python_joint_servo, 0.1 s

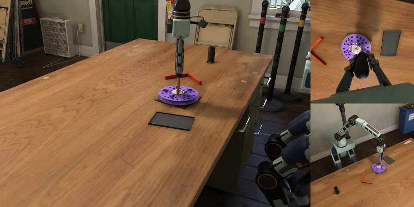R joints -32 40 -2 79 1 61 4, 533 295 155, 0 0 -100, -43 90 0, 32. Torso joints 306. Base. Camera 110 1312 509, 42 -81 -42, -89 -46 1
arm.servo_j([-0.551, 0.702, -0.031, 1.371, 0.024, 1.066, 0.078])
arm.gripper.move(0.032)
torso.move(0.306)
base.move(0.000, 0.000, 0.000)

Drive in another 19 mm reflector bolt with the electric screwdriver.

arm.servo_j([-0.551, 0.701, -0.031, 1.373, 0.023, 1.064, 0.078])
arm.gripper.move(0.000)
